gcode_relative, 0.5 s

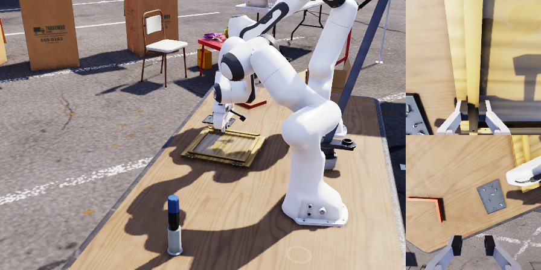R 468 -381 241, 1 0 -100, 50 87 1, 32. L 468 -159 38, -2 0 -100, 8 100 0, 13. Camera 34 1705 901, 25 -87 -43, -96 -28 0

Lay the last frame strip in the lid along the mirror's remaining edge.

T1 G91 G1 X-0.1 Y-0.2 Z0.0
T2 G91 G1 X0.5 Y0.5 Z-6.9 A0.0 B0.0 C0.0 S9.2
